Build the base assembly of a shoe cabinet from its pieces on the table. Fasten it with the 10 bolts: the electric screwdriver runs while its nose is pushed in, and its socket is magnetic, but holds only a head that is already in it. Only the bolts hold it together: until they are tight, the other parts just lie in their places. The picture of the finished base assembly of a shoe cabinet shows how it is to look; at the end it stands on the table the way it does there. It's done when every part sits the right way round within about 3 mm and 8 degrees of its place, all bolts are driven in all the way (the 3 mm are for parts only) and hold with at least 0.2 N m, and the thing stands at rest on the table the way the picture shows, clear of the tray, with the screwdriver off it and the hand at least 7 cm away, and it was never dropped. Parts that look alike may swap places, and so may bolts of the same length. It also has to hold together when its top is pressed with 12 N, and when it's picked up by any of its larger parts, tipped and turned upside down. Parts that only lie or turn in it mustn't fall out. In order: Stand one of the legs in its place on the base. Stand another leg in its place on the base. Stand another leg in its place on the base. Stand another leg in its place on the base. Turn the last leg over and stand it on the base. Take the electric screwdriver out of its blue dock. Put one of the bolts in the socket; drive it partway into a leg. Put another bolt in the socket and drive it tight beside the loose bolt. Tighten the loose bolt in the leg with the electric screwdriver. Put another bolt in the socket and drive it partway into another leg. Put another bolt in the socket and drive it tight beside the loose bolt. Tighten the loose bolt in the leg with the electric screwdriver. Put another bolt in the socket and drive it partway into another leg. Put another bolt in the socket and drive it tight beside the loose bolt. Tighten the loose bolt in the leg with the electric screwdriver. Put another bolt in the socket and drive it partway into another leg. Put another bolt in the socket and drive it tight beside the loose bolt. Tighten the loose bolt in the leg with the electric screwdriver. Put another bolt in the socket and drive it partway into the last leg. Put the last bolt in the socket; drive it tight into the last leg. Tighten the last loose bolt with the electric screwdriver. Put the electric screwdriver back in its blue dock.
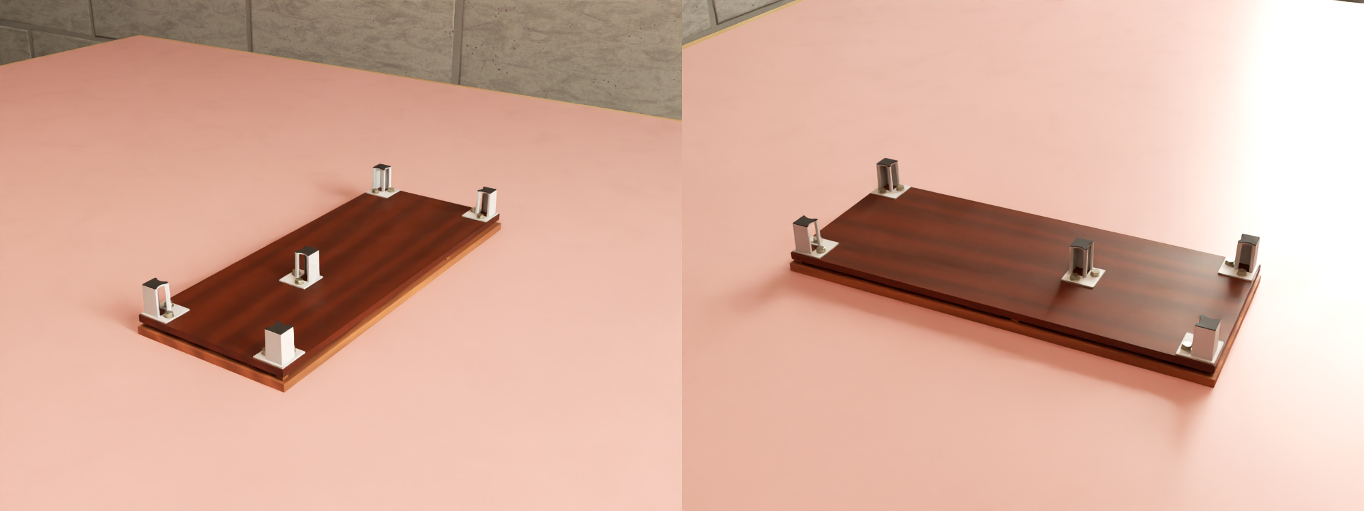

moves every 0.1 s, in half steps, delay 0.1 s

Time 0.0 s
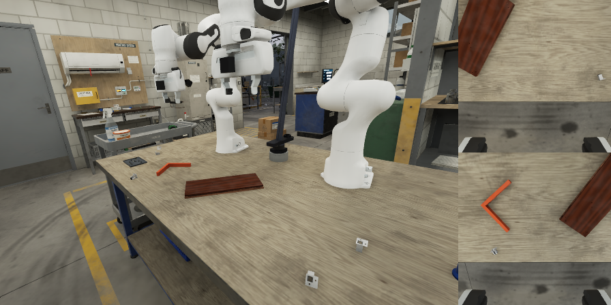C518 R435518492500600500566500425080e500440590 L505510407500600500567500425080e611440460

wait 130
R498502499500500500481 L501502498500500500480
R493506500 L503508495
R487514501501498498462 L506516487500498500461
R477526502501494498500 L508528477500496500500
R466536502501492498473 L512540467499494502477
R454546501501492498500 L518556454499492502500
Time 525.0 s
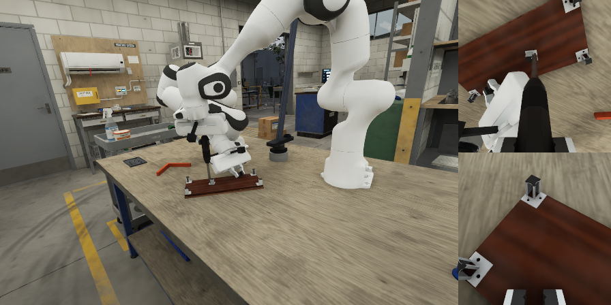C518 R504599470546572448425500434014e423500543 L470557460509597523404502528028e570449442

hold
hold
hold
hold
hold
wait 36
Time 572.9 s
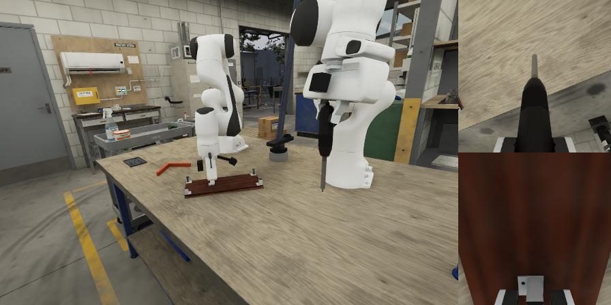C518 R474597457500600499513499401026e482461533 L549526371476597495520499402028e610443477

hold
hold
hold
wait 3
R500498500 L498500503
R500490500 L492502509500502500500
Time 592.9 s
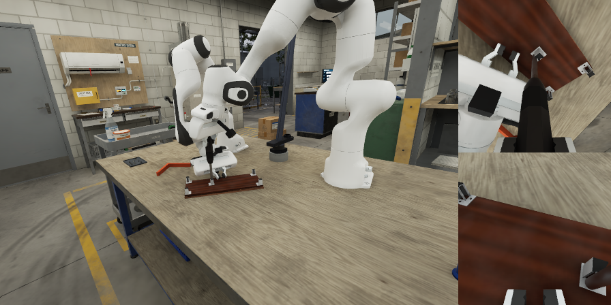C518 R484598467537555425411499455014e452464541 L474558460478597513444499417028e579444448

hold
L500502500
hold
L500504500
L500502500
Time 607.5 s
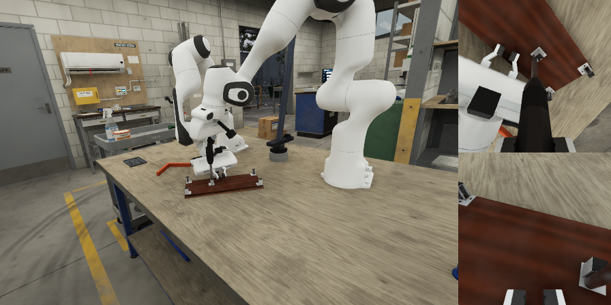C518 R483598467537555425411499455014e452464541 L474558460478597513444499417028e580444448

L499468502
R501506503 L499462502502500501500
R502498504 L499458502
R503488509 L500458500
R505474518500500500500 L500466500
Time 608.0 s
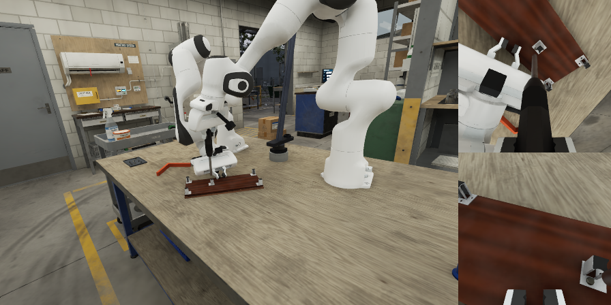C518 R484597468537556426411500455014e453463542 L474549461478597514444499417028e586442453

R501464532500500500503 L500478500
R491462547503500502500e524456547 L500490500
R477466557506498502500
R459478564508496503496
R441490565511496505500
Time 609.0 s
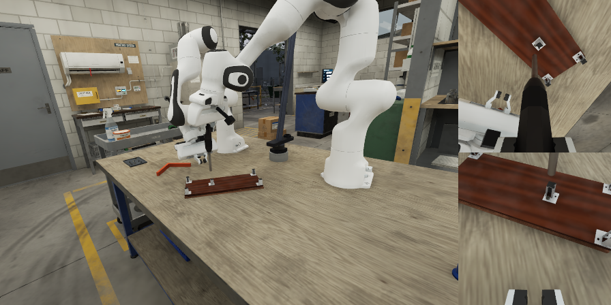C518 R459589494535570437412500452012e461448561 L474546461478597514444499417028e587442455

R399502553517496511503
R399502553518496512500
R399504553518498512500
R398506555517498511495
R398506555517496511500 L500498500501500498500
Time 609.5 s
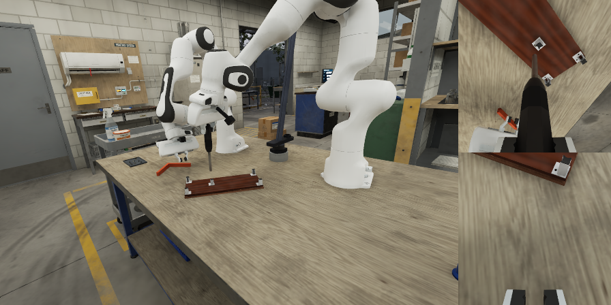C518 R430590510529582451414500448015e457448567 L474546461478597514444499417028e587442455

R400504555517496511500
R402504551517496511500
R403506554517498511500
R402508556517498514500
R402506556517496514500
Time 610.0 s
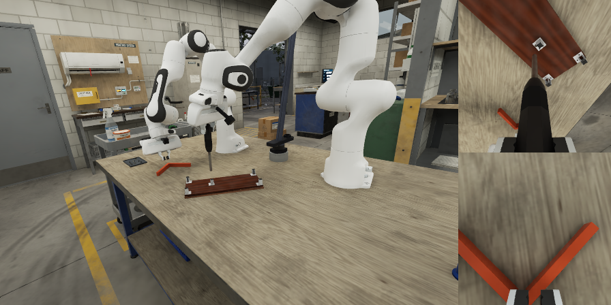C518 R404592524523591465416500445010e450450570 L474546461479597514444500417028e587442454

R400506555516496513500
R399506553516496513500
R399506553516498513500
R400504555516496513500
R402502556516496513500
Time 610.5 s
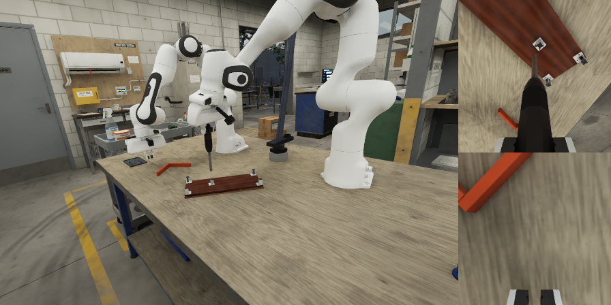C518 R378593538515597479419500442010e442455570 L474546461479597514444500417028e587442454

R400502555516496513500
R399502553517496514500
R401504553517496514500
R409506548515496514500
R420512543511498512500
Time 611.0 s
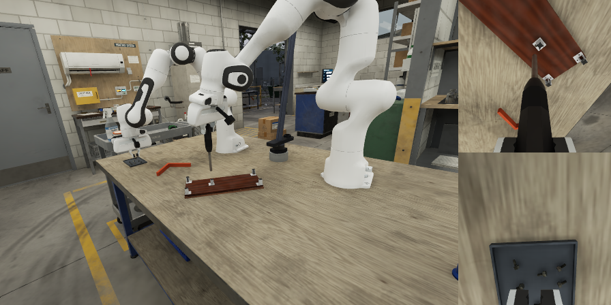C518 R353594552505600494421500439010e434463568 L474546461479597514444500417028e587442454

R433518533511498509500e467534500
R453524522507498507500
R470522514504498505500
R487520506
R496514502
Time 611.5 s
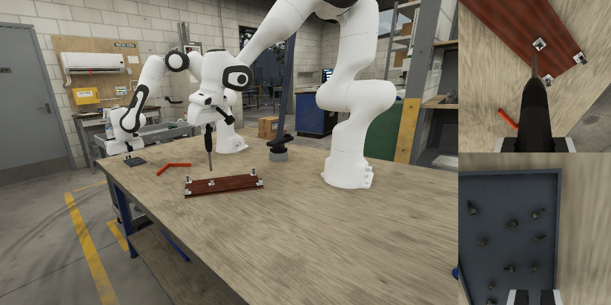C518 R341599558500600500422500437010e427470568 L474546461479597514444500417028e587442454

R500510500
hold
hold
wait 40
R501500498
R504502498500496500500
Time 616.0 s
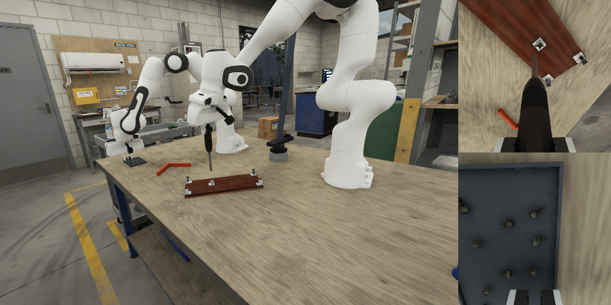C518 R341600558500600500422500437010e426470568 L474546461479597514444500417028e587442454

R505504496500494500500
hold
R501502498
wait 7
R500502500
hold
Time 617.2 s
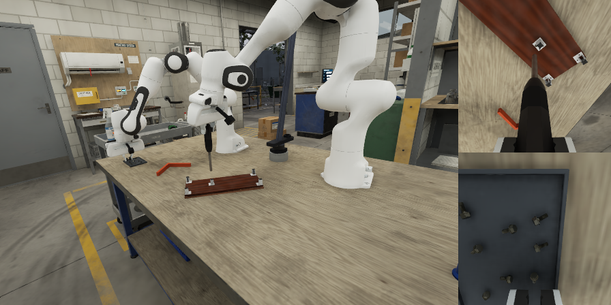C518 R342600557500600500424500435010e426470568 L474546461479597514444500417028e587442454

R500502500
hold
R500502500
R500504500
hold
R500502500
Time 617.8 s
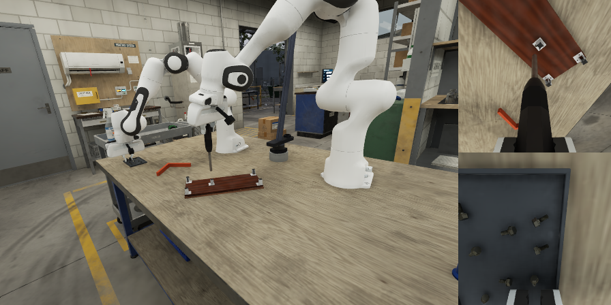C518 R342601557500600500424500435010e426471568 L474546461479597514444500417028e587442454

R500502500
R500504500
hold
R500502500
R500502500
hold
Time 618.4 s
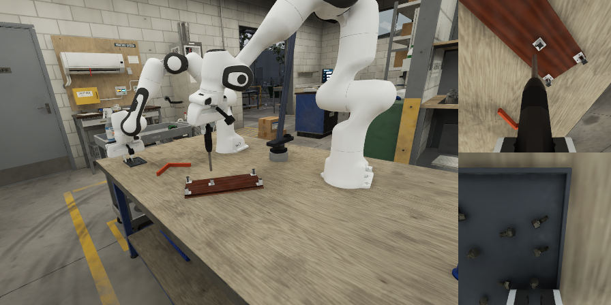C518 R342602557500600500424500435010e426471568 L474546461479597514444500417028e587442454

hold
hold
hold
hold
hold
hold
hold
hold
hold
hold
hold
hold
hold
hold
R500502500
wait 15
R500502500
hold
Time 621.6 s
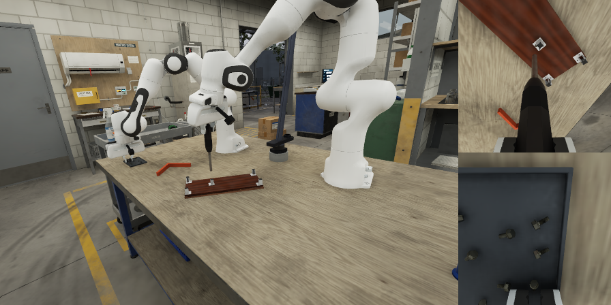C518 R342602557500600500424500435010e426472567 L474546461479597514444500417028e587442454

hold
hold
hold
hold
hold
hold
hold
hold
hold
hold
hold
hold
hold
R500502500
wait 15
R500502500
hold
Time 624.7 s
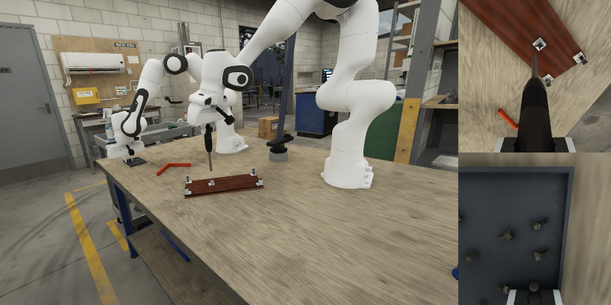C518 R342603557500600500424500435010e425472567 L474546461479597514444500417028e587442454

hold
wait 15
R500502500
hold
hold
hold
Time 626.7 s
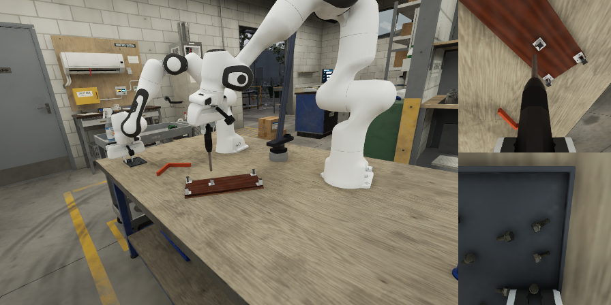C518 R342603557500600500424500435010e425472567 L474546461479597514444500417028e587442454

hold
hold
hold
hold
hold
hold
hold
hold
hold
hold
hold
R500502500
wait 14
R500500500
R500498500500498500500
hold
hold
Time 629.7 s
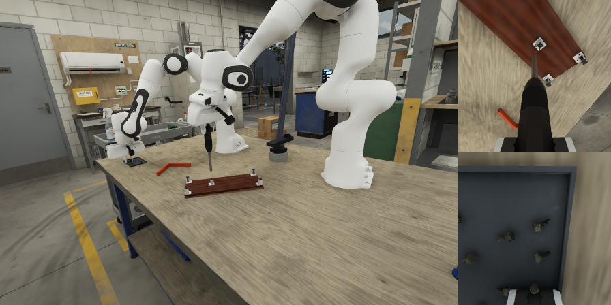C518 R342603557500600500424500435010e425472567 L474546461479597514444500417028e587442454

hold
hold
hold
hold
hold
hold
hold
hold
hold
hold
hold
hold
hold
hold
hold
hold
hold
hold
hold
hold
hold
hold
hold
hold
hold
R499500502
R498500503
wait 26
R500500500502500501497
hold
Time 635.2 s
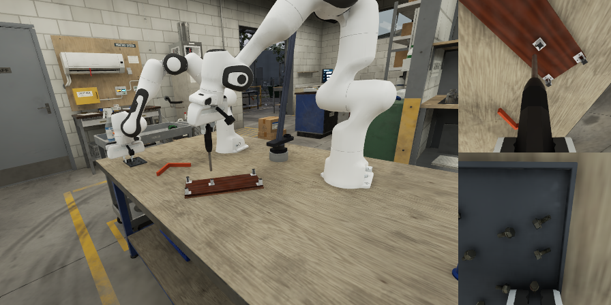C518 R342603557500600500424500435010e425472567 L474546461479597514444500417028e587442454

R500500500500500500500
hold
hold
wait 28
R500502500
hold
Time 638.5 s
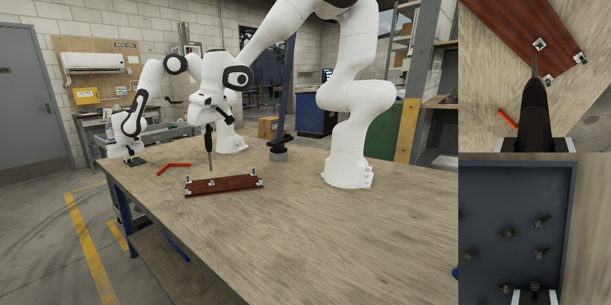C518 R342603558500600500424500435004e425472567 L474546461479597514444500417028e587442454

hold
hold
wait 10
R500500500502500501495
hold
R500500500500500500500
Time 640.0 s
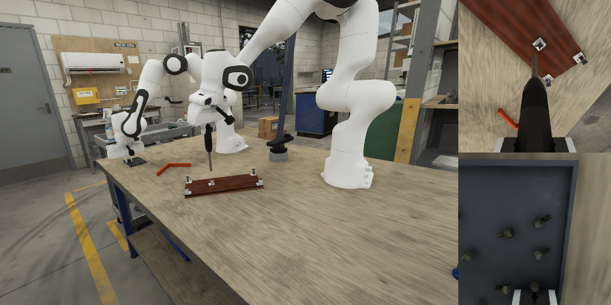C518 R342603558499600501424500435002e425472567 L474546461479597514444500417028e587442454

hold
hold
hold
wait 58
R500496500
R500488500
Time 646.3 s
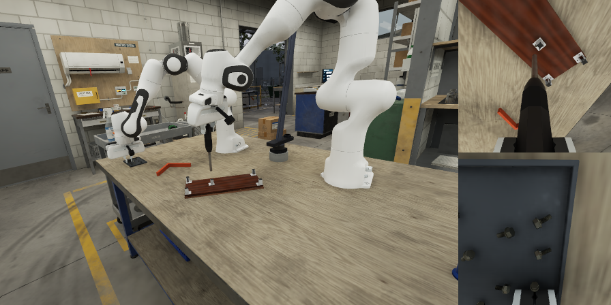C518 R342603558499600500424500435002e425472567 L474546461479597514444500417028e587442454

R505478496
R512470489497500498500
R525466480494500494500
R539466473491498492500 L499496502499500502500
R558470462486498489500
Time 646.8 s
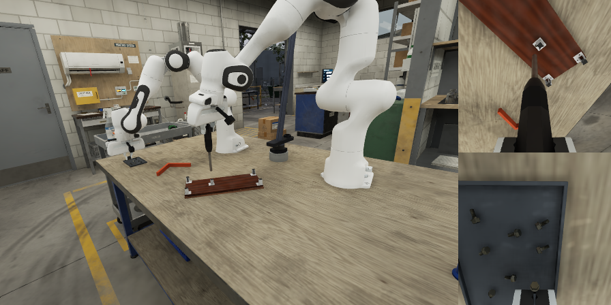C518 R345597555502600498424500435002e430466569 L474546461479597514444500417028e587442454

R574478452484498485500 L500498500
R586484444481498481500
R592490438481498481500
R592490438479498481500
R592492438479498481500
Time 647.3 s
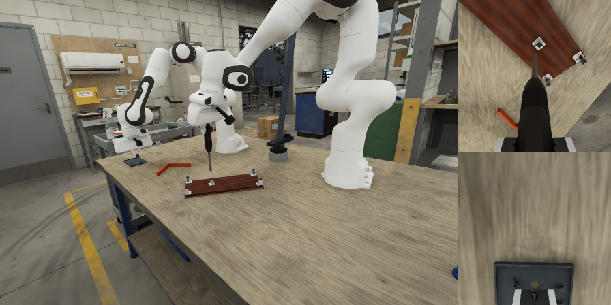C518 R364592543514598484425500434002e437459571 L473546461478597514444499417028e587442455

R592492438480498480500
R595492438480498480500
R593492441480498480500
R594490439480498480500
R592490438480496480500
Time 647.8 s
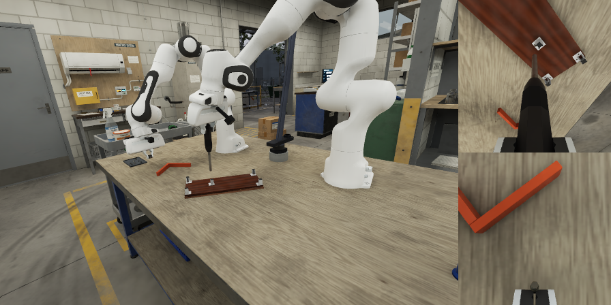C518 R388590527529590468426500432002e443454572 L473546461478597514444499417028e587442455

R591490440479496481500
R590490442479498481500
R591490440480498480500
R591490440481498481500
R591488437480498480500
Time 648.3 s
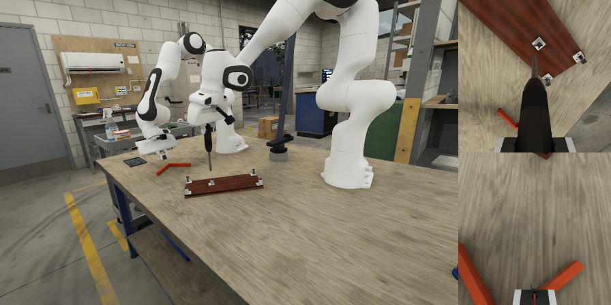C518 R413588511544577454428499431002e448452570 L473546461478597514444499417028e587442455

R591486437480498480500 L500496500
R591486437480498480500 L502492501500504500500
R591486437480498480500 L504482505500510500500
R590488439480498480500 L505466510498520499500
R590488439481498481500 L508450513498530499500
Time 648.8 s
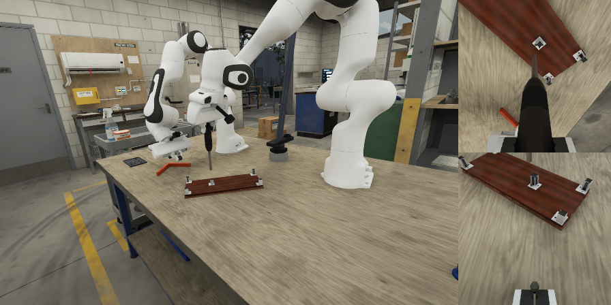C518 R439584494558557442429500429002e449452566 L474544461479597515440499420028e590441457

R590488439481498481500 L512438515498540499500
R590486439481498481500 L514436516500544500500
R590484439481498481500e480520480 L512448515500540500500
R586484441482498484500 L510468511499530497500
R577486443485498486500 L507490507499518497500
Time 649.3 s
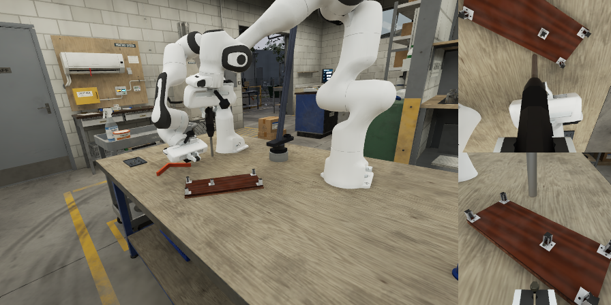C518 R460581480566539436430500428002e447455561 L477531465485597520417498444028e596440461

R567490448489498488500 L503502507500510500500
R554494457493500493500 L502508504
R538500467 L501508503
R523504479498500499500
R512504489 L500500500
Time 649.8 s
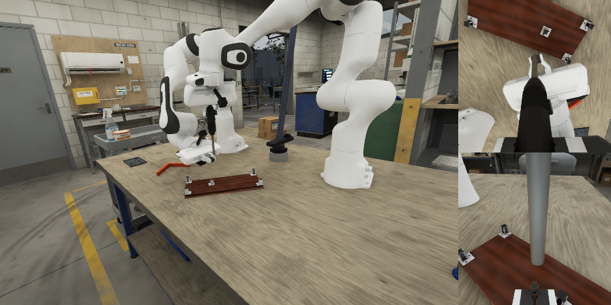C518 R476579468570528434431499428002e445459555 L478531466487597521413499451028e596440461

hold
hold
R498500499
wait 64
L500500500
L500506500
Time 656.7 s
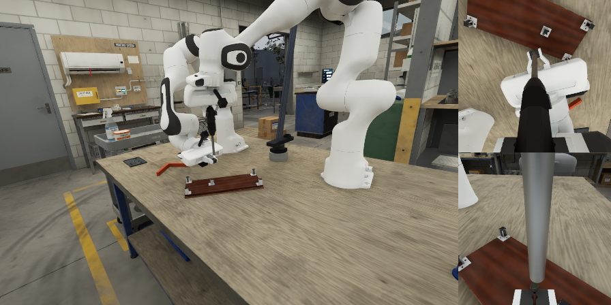C518 R478579466570527434431499427002e444460554 L478531466487597521413499451028e596440461

L503514499502500501500
L506516499
L503510499502500501500
hold
hold
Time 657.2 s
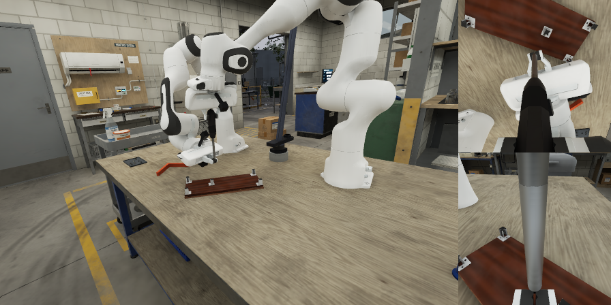C518 R478579466570527434431499427002e444460554 L478534466486597522413499451028e595440461

hold
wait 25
L501498498500502500500
L501500498
L501502498
L500504500
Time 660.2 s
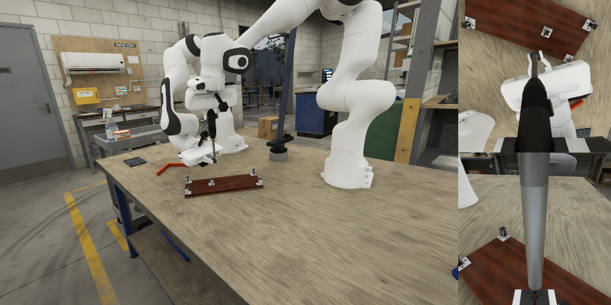C518 R478579466570527434431499427002e444460554 L478534466487597522412499452028e595440461

hold
L498502499
L500502500
L500504500
hold
L500502500
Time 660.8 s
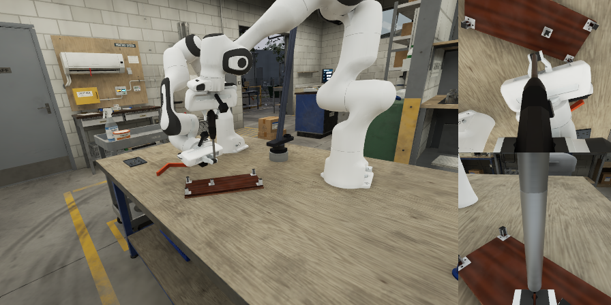C518 R478579466570527434431500427002e444461554 L478535466487597522412499452028e595440460

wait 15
L500502500502488501500
L500500500502474501500
L500500500500462500500
L499500502500456500500
L500500500500450500500
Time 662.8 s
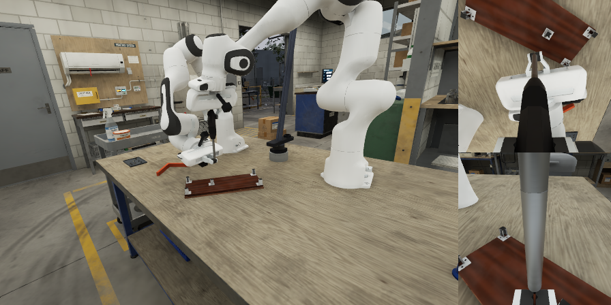C518 R478579466570527434431500427002e444461554 L478534466483597519424499435028e597440462

L500500500500446500500
L500498500500444500500
L498498499502442501500e509502523
L500496500503444499500
L500496500501444498500
